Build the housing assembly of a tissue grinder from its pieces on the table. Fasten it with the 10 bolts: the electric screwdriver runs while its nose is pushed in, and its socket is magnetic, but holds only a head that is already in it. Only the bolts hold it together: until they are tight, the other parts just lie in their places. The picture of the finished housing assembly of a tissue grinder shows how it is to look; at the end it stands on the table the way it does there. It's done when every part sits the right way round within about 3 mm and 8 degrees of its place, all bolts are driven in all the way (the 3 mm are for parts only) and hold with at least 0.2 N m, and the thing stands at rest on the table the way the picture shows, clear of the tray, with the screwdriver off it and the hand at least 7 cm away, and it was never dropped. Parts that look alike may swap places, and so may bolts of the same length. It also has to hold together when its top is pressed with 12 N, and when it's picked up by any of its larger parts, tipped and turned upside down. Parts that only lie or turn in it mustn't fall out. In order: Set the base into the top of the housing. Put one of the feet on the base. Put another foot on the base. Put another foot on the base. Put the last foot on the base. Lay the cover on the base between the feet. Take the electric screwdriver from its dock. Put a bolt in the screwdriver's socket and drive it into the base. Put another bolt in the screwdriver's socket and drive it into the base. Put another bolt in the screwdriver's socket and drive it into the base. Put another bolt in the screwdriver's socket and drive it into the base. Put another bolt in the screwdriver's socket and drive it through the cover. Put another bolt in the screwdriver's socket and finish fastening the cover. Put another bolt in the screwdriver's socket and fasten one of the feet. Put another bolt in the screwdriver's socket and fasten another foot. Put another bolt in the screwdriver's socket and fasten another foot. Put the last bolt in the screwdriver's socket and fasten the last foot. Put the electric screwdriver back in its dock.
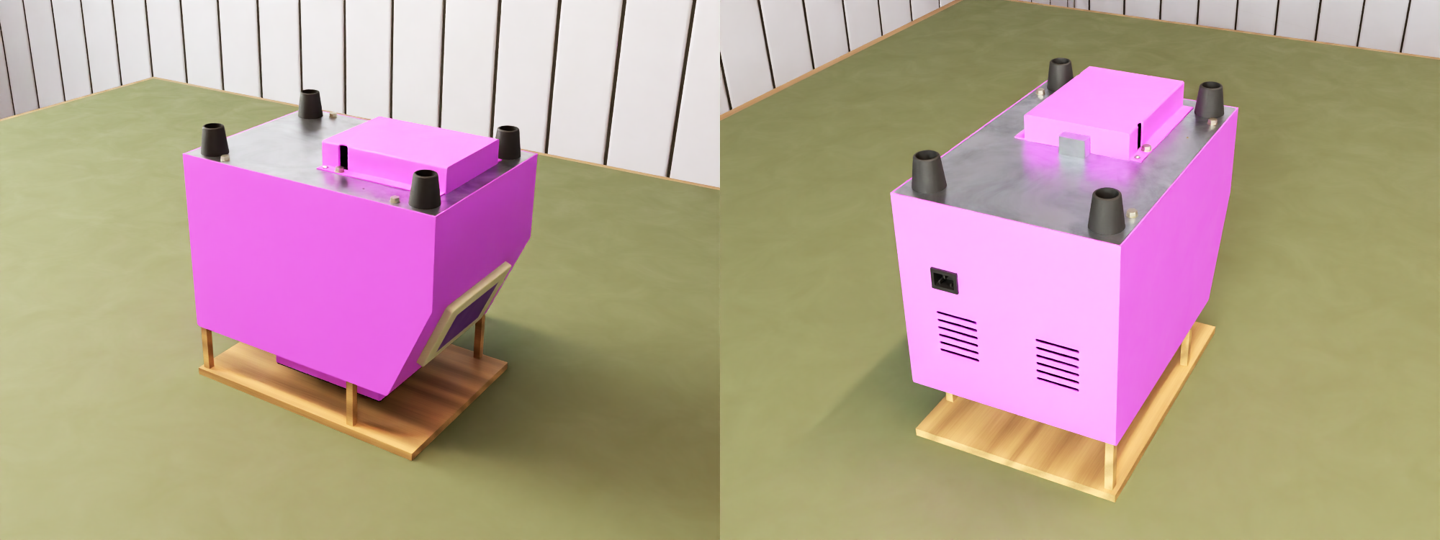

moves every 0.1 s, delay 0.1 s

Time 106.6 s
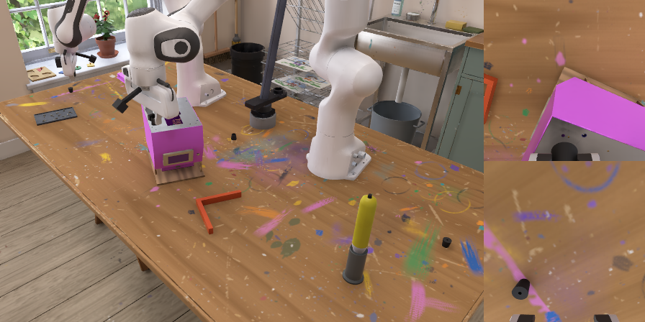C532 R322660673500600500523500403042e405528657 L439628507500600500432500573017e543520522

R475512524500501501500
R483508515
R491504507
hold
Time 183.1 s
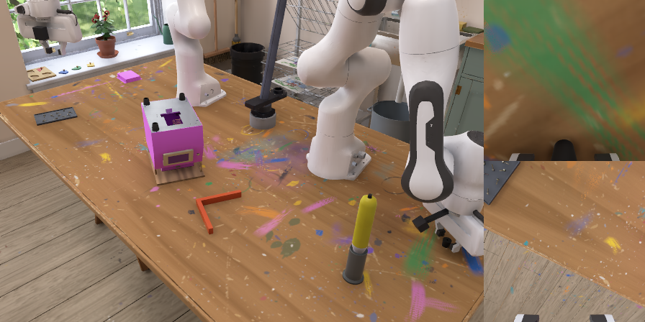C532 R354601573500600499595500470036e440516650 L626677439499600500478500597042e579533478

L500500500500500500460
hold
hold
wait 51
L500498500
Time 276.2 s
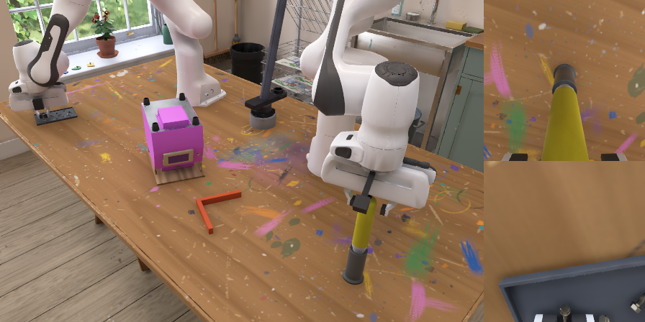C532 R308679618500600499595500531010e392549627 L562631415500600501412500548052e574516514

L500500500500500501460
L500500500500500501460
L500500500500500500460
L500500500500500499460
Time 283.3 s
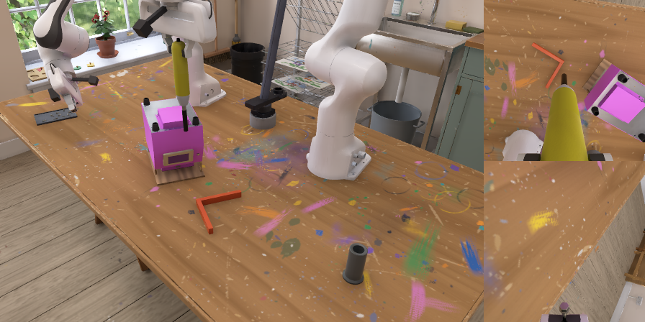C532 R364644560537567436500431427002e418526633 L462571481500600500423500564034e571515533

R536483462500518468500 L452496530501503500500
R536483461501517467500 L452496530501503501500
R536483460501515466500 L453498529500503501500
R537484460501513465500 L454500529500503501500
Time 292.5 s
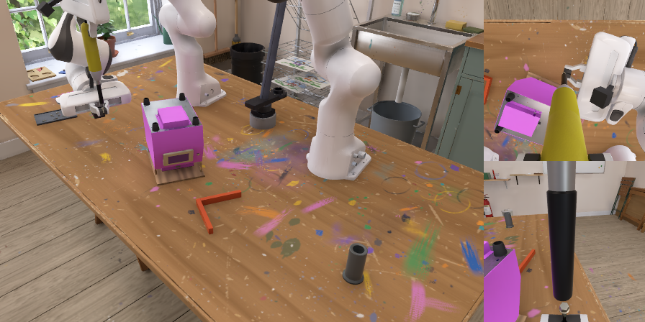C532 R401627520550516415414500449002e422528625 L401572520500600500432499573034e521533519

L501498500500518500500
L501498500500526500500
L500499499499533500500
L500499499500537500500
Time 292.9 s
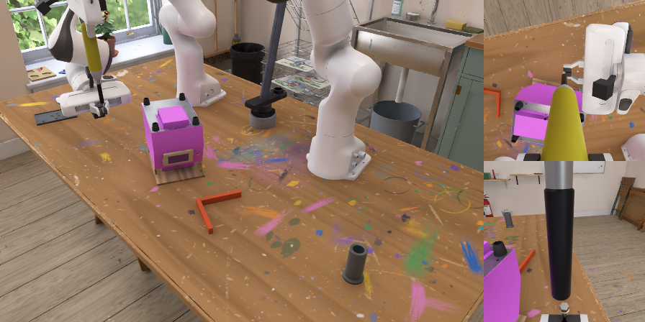C532 R401627520550516415414500449002e422528625 L402572520500600501454499589034e521533519

L500499500500538500500
L500498499500538500500
L500498500500538500500
L500499498500538500500
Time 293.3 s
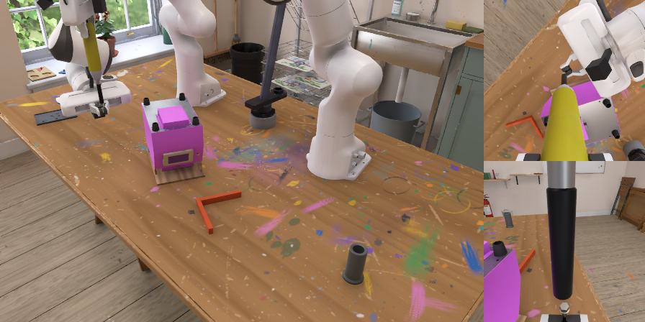C532 R401627520550516415414500449002e422528625 L401572520500600500510500600034e520533518

L500499499500538500500
L500499500500538500500
L500499499500537500500
L500500500500535500500
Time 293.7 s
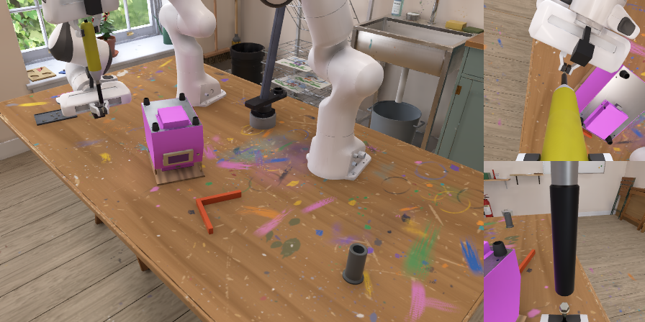C532 R401627520550516415414500449002e422528625 L402571520500600500563500578034e520534516

L500499500500529500500
L500498500500522500500
L500498500500513500500
L500499500500506500500
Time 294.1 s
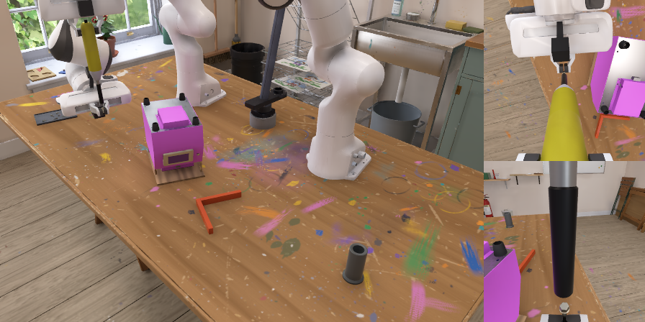C532 R401627520550516415414500449002e422528625 L402571520500600500591500542034e520534515

hold
L500499500500501500500
hold
hold
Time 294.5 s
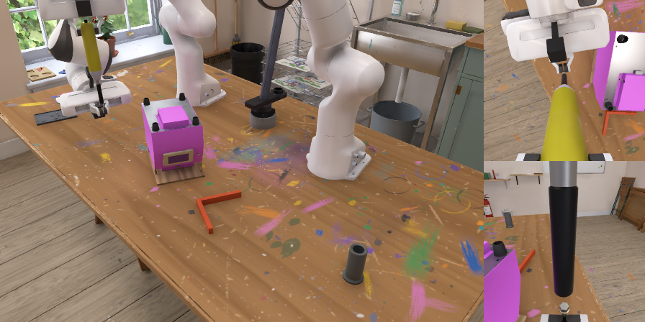C532 R401627520550516415414500449002e422528625 L402572520500600500593499537034e520534515

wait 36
R500499500500500500490
R500498500
R500496499
R501494499
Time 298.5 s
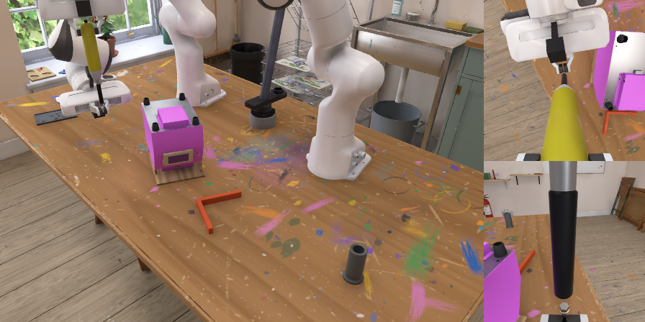C532 R401627520550516415414500449002e422528625 L402572520500600500593499537034e520534515

R501493499
R500493500
R499494500
R499495500
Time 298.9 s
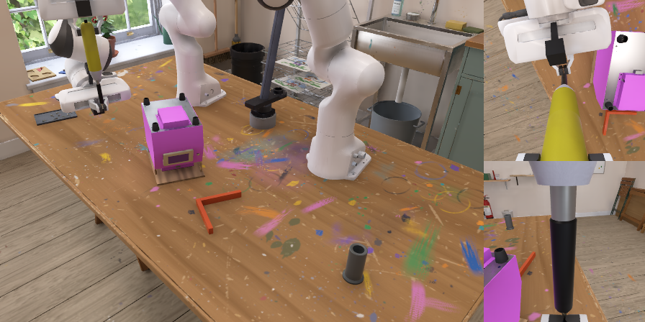C532 R401624520550516415414500449002e423527627 L402572520500600500593499537034e520534515

R500496500
hold
hold
R500498500 L500501499500499500500
L500501499500496500500
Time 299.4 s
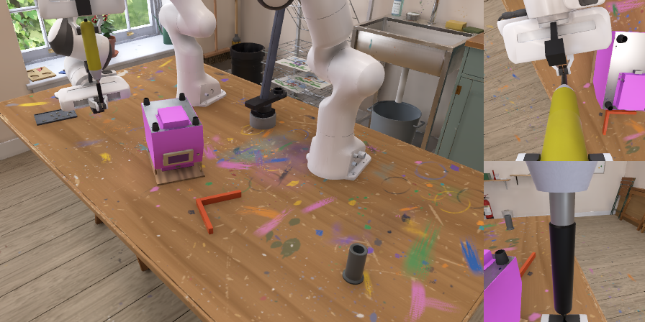C532 R401623520550516415414500449002e424526627 L402571520500600500593500537034e520534515

R500497500 L500501499500488500500
R501498500 L500501500500480500500
L500501501500471500500
L499502501500465500500
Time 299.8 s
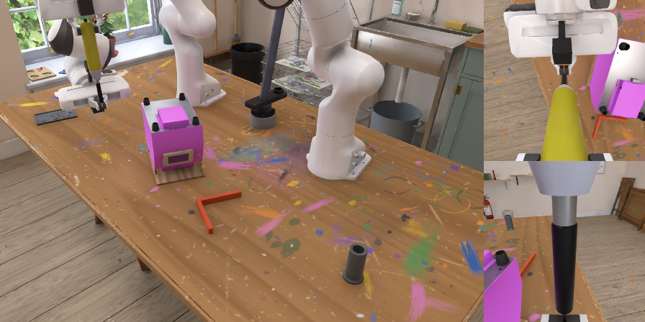C532 R401623520550516415414500449002e424526628 L402571520500600501585499552034e520534515

L499501501499462500500
L500501501500462500500
R500498500 L500501501500461501500
L500501500500461501500
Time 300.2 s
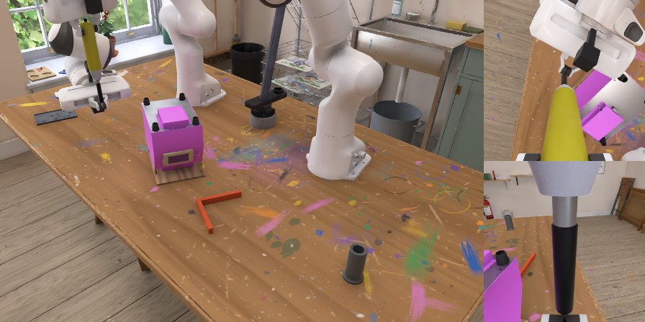C532 R402623520551516415414500449002e424526627 L402571520501600500545499589034e520534517

L500501501500462500500
L500500500500462500500
L500501500500461500500
L499501500499461500500
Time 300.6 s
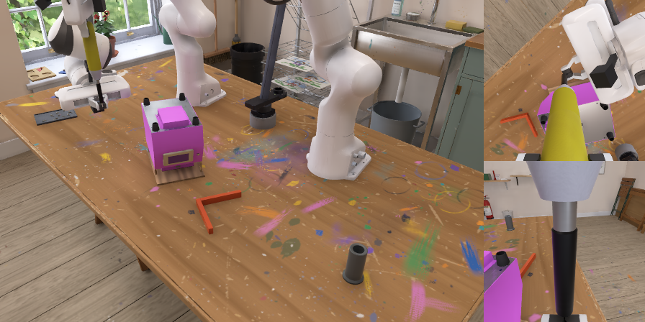C532 R402622520551516415414500449001e424526628 L401571520500600501487499599034e520533518

R501499499 L499501500500462500500
L500501500500462500500
L500500499500465501500
L499500501499469501500
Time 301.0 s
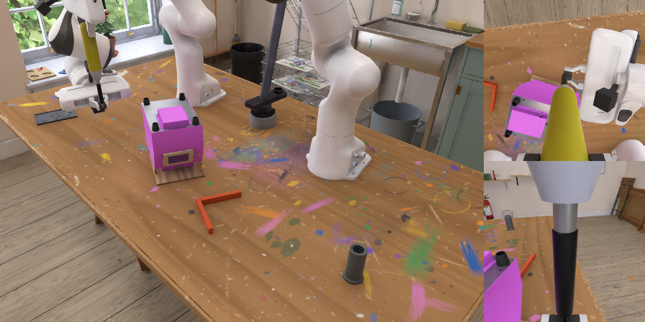C532 R402622520551516415414500449002e424526627 L401571520501600501434500575034e520533520

L499500499500477500500
L499500499500487500500
L500500499500498501500
R500499500 L500500500500507501500
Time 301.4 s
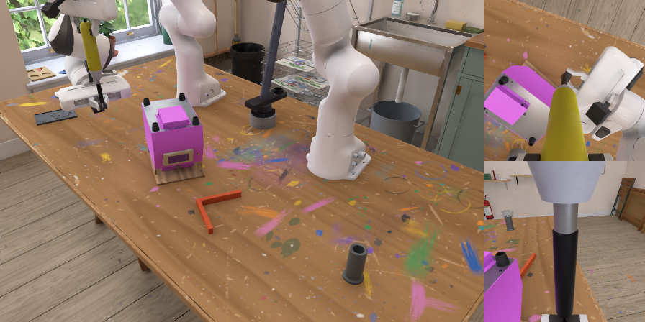C532 R402622520551516415414500449002e424526628 L401571519501600501412500547034e520533521

L500500500500514501500
L500500500500518500500
L500500500500517501500
L499500500500513501500
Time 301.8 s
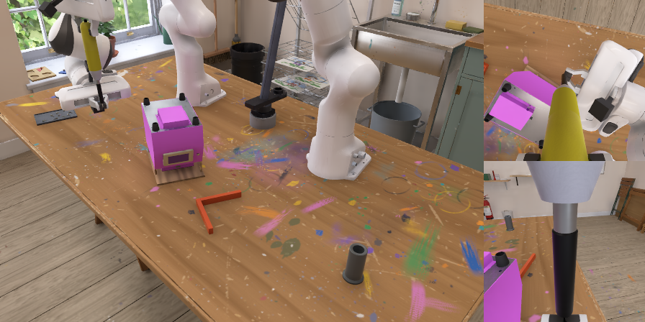C532 R402622520550516415414500449001e424526628 L401571519500600500422500563034e520533520

L499500500500508501500
L499500500500504501500
L499500500
hold
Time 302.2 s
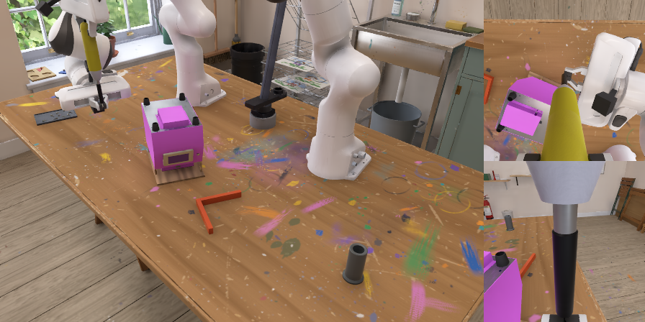C532 R402622520550516415414500449001e424526628 L401571520500600500431500573034e520533520

hold
hold
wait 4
L499499500500504501500
R500498500 L499499500500509501500
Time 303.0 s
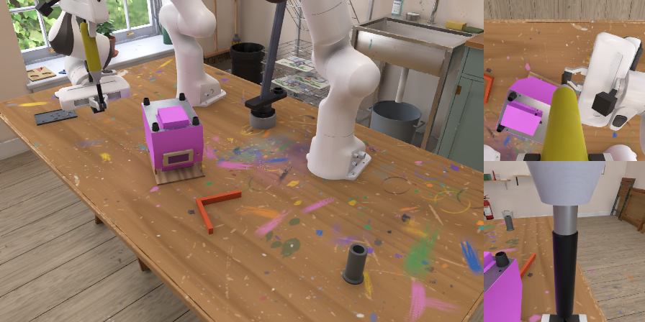C532 R402622520550516415414500449001e424526628 L401571520501600500432500573034e520533520

L499499500500517501500
L500499500500525501500
L500500501500532501500
L500500501500536501500
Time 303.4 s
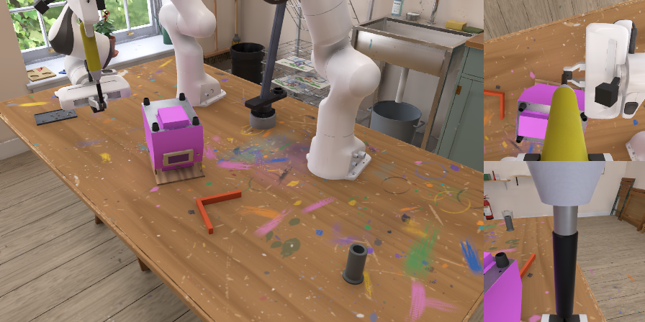C532 R402622520550516415414500449001e424526628 L401571520501600501457500591034e520534519

L500501501500538501500
L500500500500539501500
L500500500500539501500
L500500500500538500500
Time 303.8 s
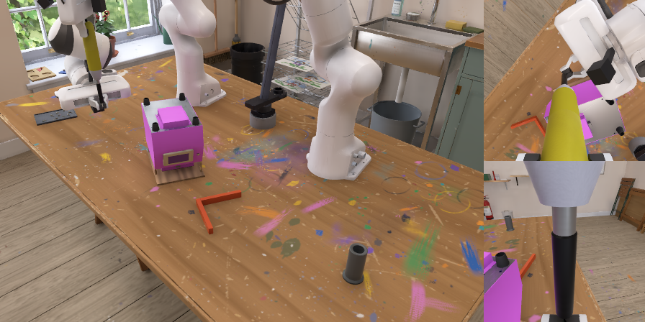C532 R402622520550516415414500449001e424526628 L402571520500600500515500599034e520533518

L500500500501538500500
L501500500501539500500
L501500500501539501500
R500499499 L500500500500538500500
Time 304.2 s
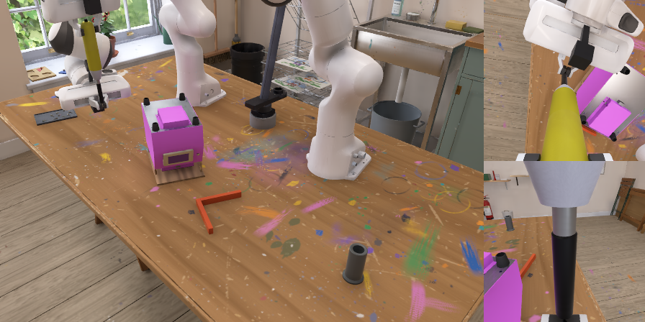C532 R402622520550516415414500449001e424526628 L402571520500600500568500574034e520533517

L500500500500538500500
L500500500501537500500
L500500500501533500500
L500500501501526500500
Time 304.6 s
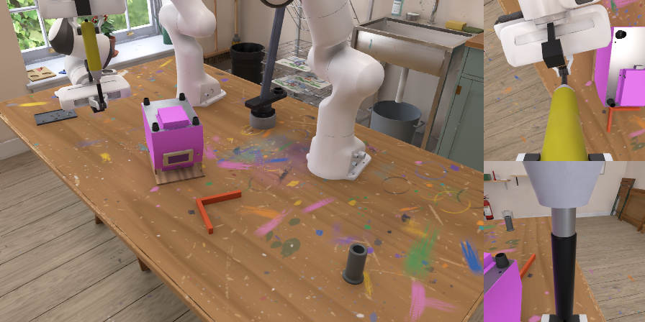C532 R402622519550516415414500449001e424526628 L402571520500600500597500525034e521533516

L500500501501516500500
L500500500501507500500
L500500500501497500500
L500499500501489500500
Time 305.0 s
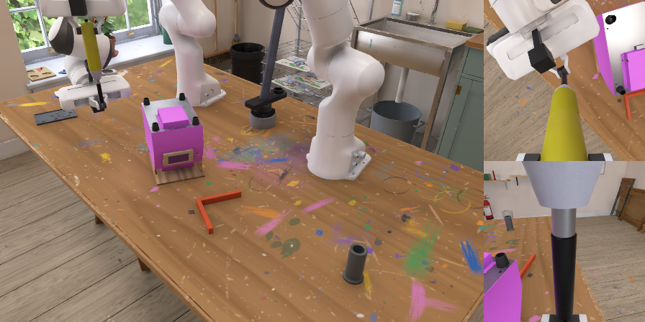C532 R402622520550516415414500449001e424526628 L402571520500600500600500505034e521534515

L500499500501484500500
L500500501501482500500
L500500501501485500500
L500500501500489500500
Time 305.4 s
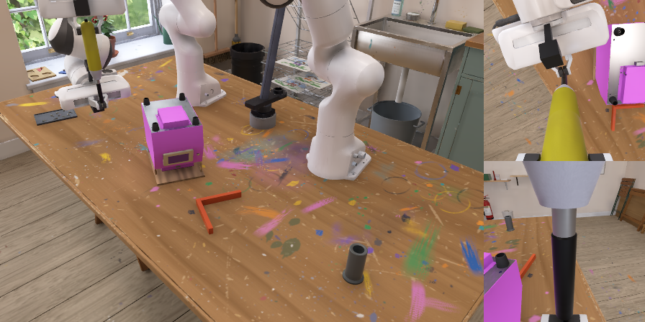C532 R402622520551516415414500449002e424526628 L402571520500600500596500529034e521533516

L500500501501494500500
hold
L500500500501500500500
hold
hold
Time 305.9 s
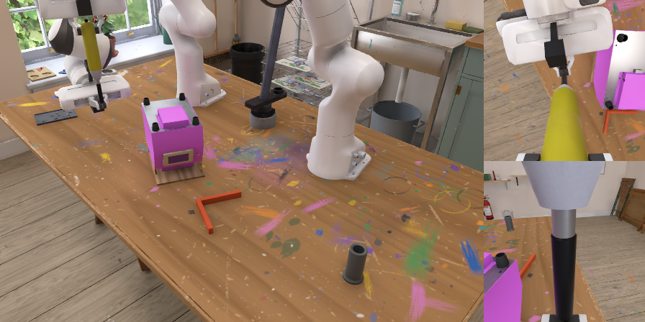C532 R402622520551516415414500449001e424526628 L402571520500600500593500536034e521533516

hold
R500500500500500500514
R500500500500500500511
hold
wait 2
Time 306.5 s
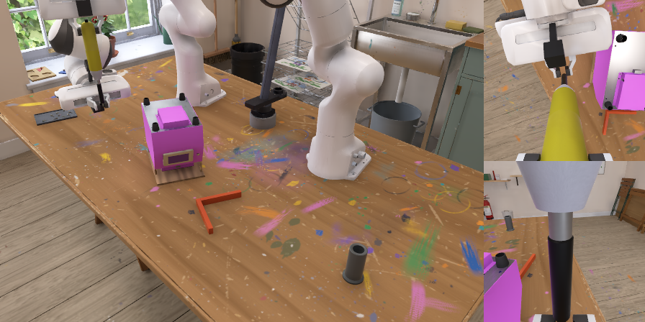C532 R402622519551516415414500449012e424526628 L402571520500600500593499536034e521533516

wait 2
R501502500
R501506500
R501509500
R500509500
R499506500
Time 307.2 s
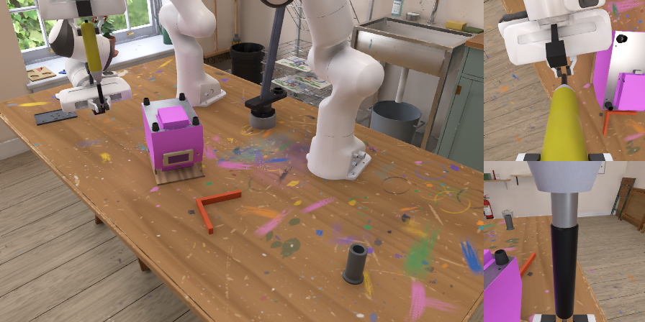C532 R402624519551516415414500449012e423527627 L402571520500600501593500536034e521533516

hold
hold
hold
hold
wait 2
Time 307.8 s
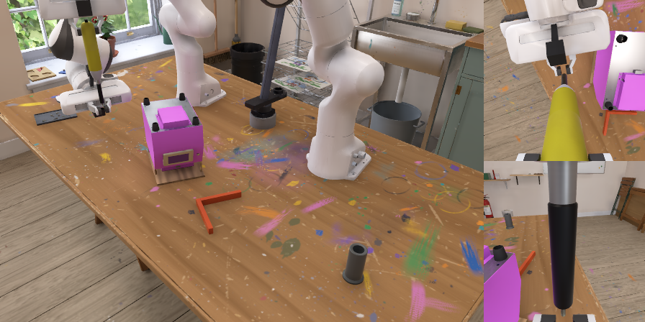C532 R402626519551516415414500449012e423527626 L402571520500600501593500536034e521533516

hold
hold
hold
hold
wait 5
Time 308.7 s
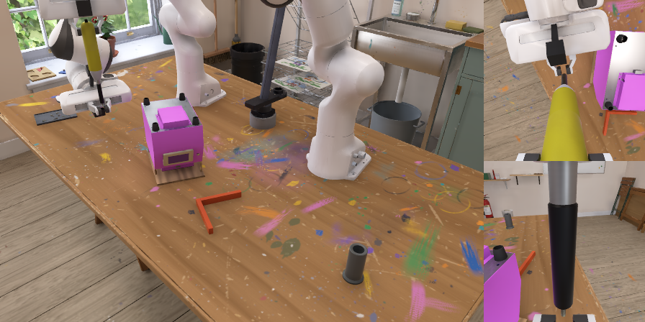C532 R402626519551516415414500449012e423527626 L402571520500600501593500536034e521533516

hold
hold
hold
hold
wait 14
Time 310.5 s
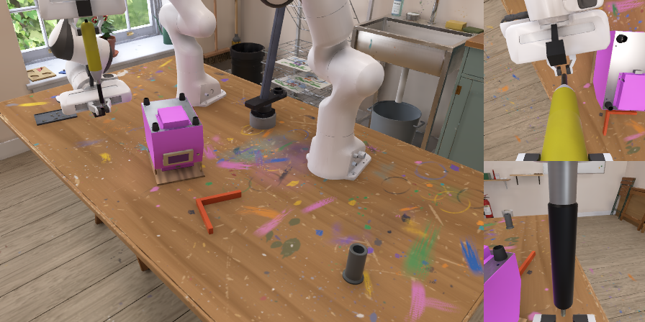C532 R402626519551516415414500449012e423527626 L402571520500600501593500536034e521533516

hold
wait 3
R497502505 L499497501500493500500
R493504511500500500503 L499496502499484499500
R487506518501501500500 L501495504499477499500
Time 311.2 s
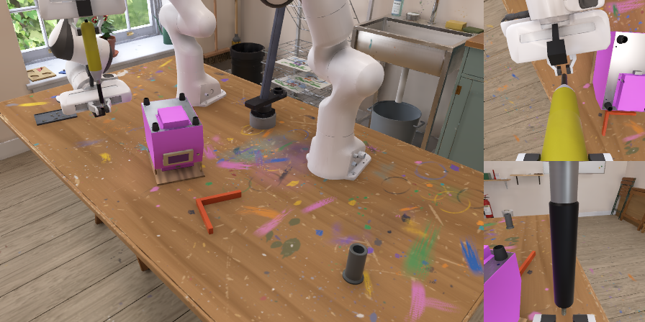C532 R402626520551516415414500449012e422527626 L402571520500600501592500540034e520533516

R483507522502500500500 L503496505499473500500
R479510524506501500497 L507496508499470500500
R476513525511501500500 L511500510500468500500
R472517528516502500500 L516501515500467500500
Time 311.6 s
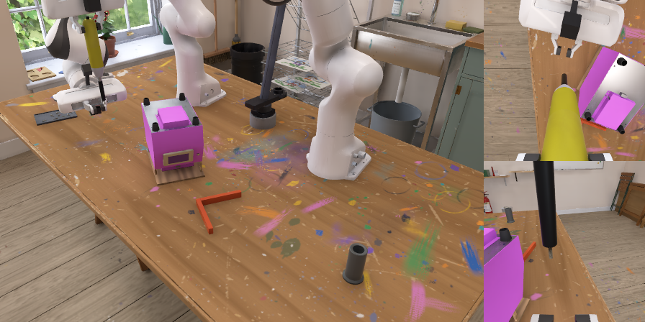C532 R395629529549520415413502450015e421527628 L403570522501600499569500573034e521533518

R467522532520503500500 L520502519500468500500
R465523536521504500500 L524503525500476500500
R464521539521505501500 L529505529500485500500
R463519539521506502500 L530505532500492500500
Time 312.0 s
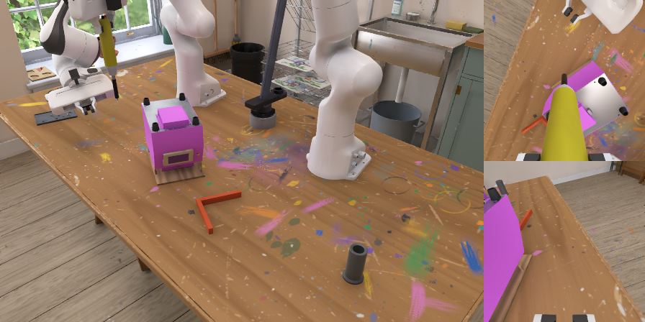C532 R382638543546541422412516456011e419526631 L411572530501600500529500596034e530526522

R462519537521506502503 L529505531
R461519536521507502500e496503497 L523506524
R460518535521507502500 L516507516
R461518535520508503497 L508506508
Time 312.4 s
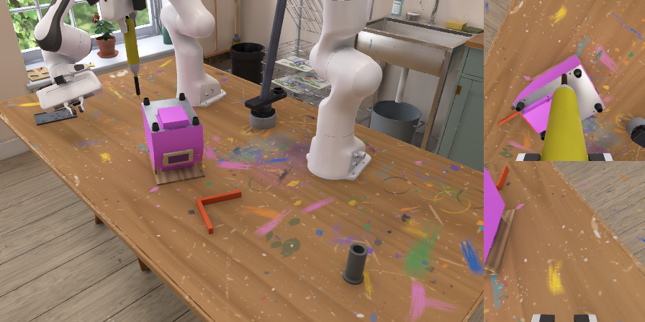C532 R365646560539564434408526471014e417527632 L423575543501600500522500597034e542520528

R461520536520509504500
R461519536520509504500
R461519537520509505508
R460520537519510506500
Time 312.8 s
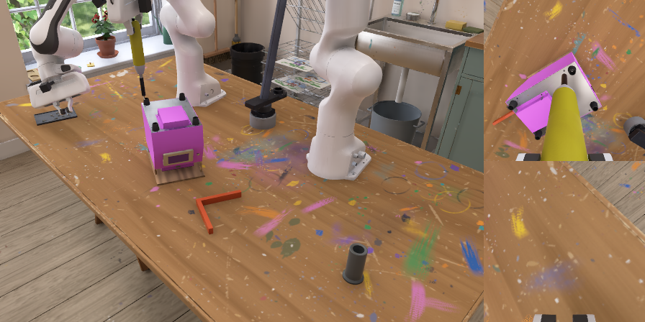C532 R349654575529582451405529491011e413529630 L425577545501600500522500597034e544519529

R460522537518510506500
R459523538518511506497
R458523538518511507500
R460522537517511508500
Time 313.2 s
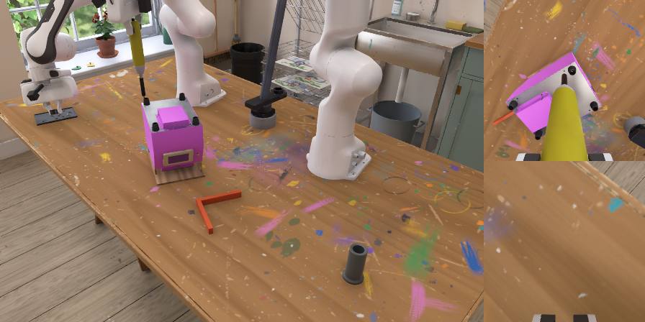C532 R332663592517594472403521513012e408535625 L425577545501600500523500597034e544519529

R463520536517510508500
R469515531514509508500
R475511523511507507500
R483507515507505505500
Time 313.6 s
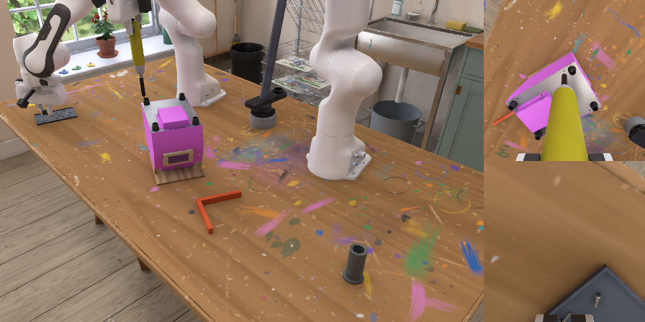C532 R316671607505600493405507531009e403544619 L425577545501600500523500597034e544519529

R492504507504502503500
L500499500500499500500
hold
hold
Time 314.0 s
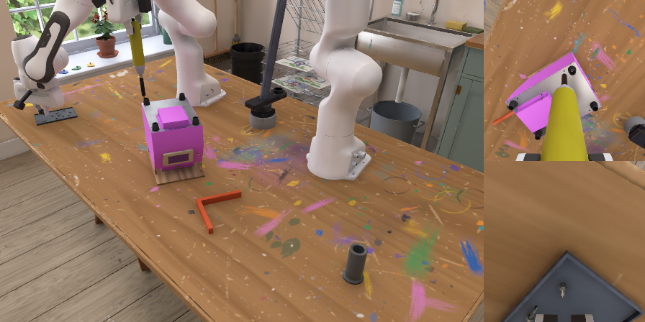C532 R312672612500600500407500536009e401547616 L425577545501600500522500598034e544519529

hold
hold
hold
hold
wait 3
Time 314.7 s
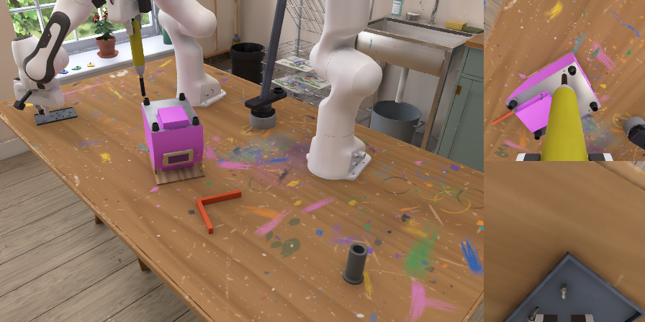C532 R312672611500600500407500536009e402547616 L425577545501600500522500598034e544519529

hold
hold
hold
hold
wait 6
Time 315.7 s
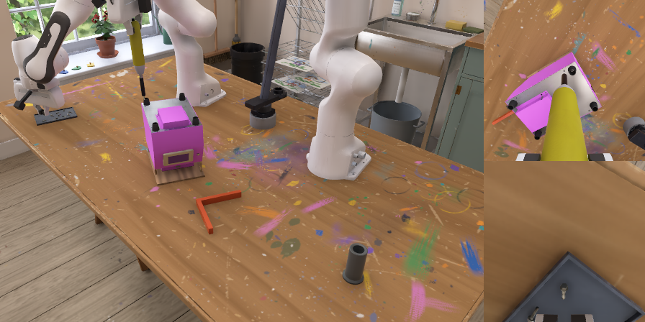C532 R312672611500600500407500536009e402547616 L425577545501600500522500598034e544519529

hold
hold
hold
hold
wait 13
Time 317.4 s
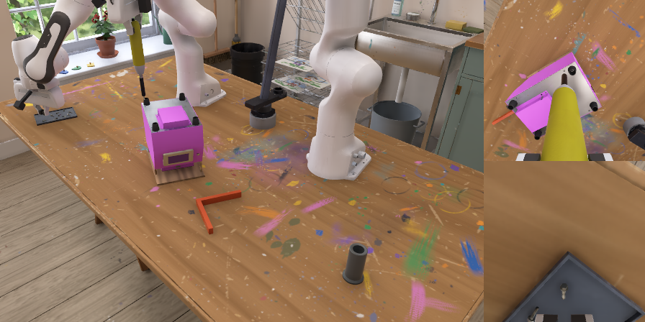C532 R312672611500600500407500536009e402547616 L425577545501600500522500598034e544519529

hold
hold
hold
hold
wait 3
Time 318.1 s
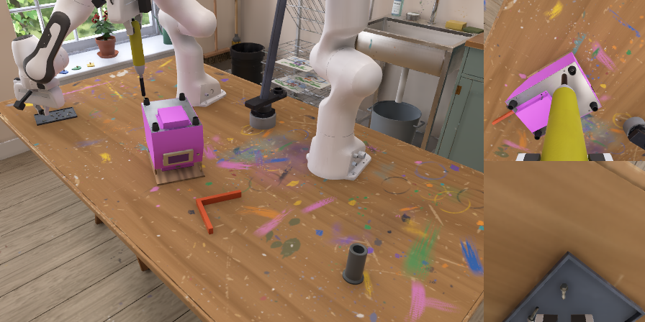C532 R312672611500600500407500536009e402547616 L425577545501600500522500598034e544519529

hold
hold
hold
hold
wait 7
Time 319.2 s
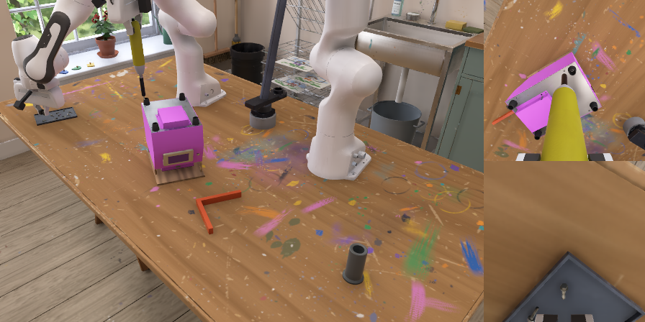C532 R312672611500600500407500536009e402547616 L425577545501600500522500598034e544519529

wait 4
R500502501500501500500
R500507501500502500500 L500501501
R501511501500503500500 L500503501
R501512501500503500500 L500506500
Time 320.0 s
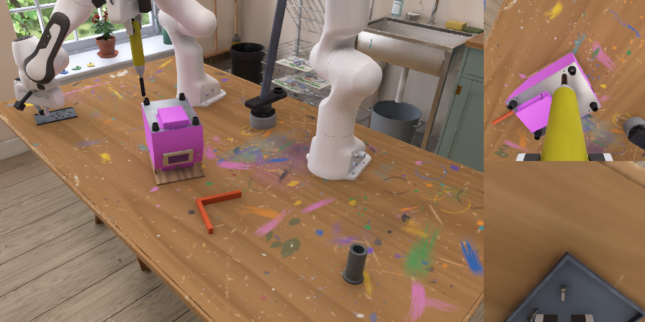C532 R312674612500600500407500537009e401548616 L425577545501600500522500598034e544519529

R500510501500502500500 L500507500
R500507500 L500508500
R500504499 L500507500
R500502499 L500505499
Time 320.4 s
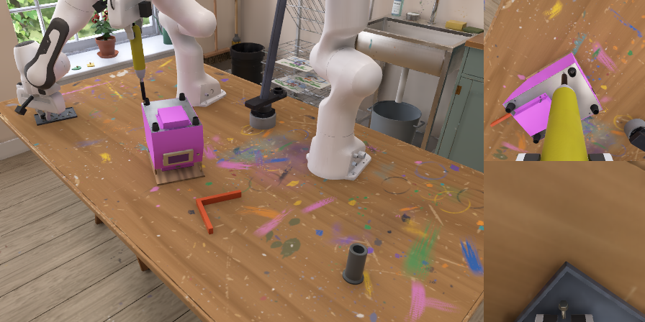C532 R312678612500600500408500540009e399551615 L425580545501600500522500598034e544519528

L499504499
R501501500 L499503500
L500503500
L500502501
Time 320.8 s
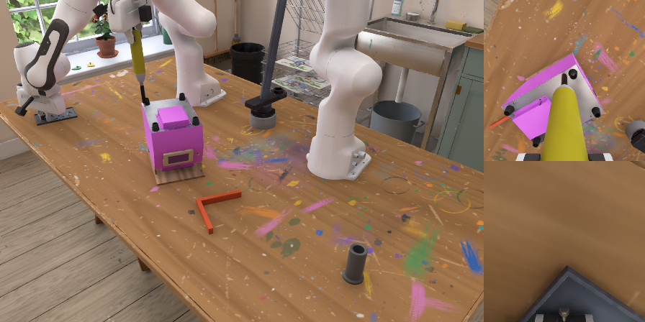C532 R312679612500600500408500540009e399551614 L425583544501600500522500598034e543520528

L500501501
L500501501
L500501500
hold
